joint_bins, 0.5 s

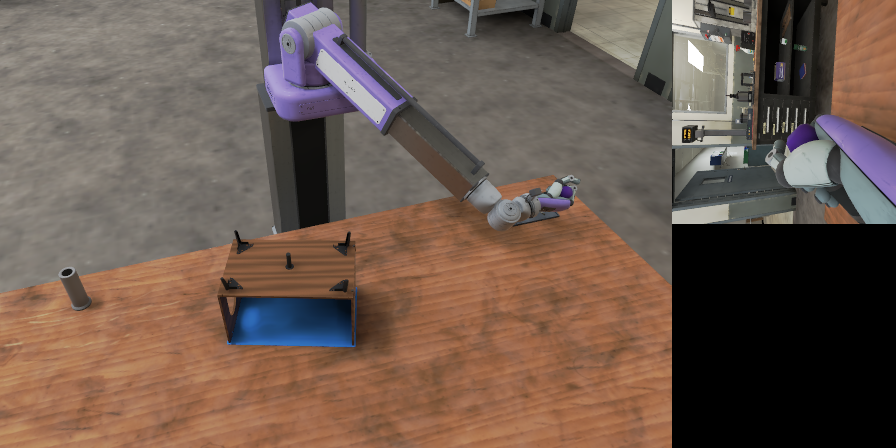R joints -31 65 253 100 -71 11, 563 565 153, -61 70 38, 51 71 -49, 0, tips 36 65 102, 19 31 74, 6 29 74, -8 26 69, -20 27 70. Torso joints 695. Base. Camera 1567 -364 1031, -74 20 -64, 29 96 -3

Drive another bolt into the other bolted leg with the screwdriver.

128 126 126 130 134 132 0 128 128 128 128 128 128 128 128 128 128 128 128 128 128 128 128 128 128 128
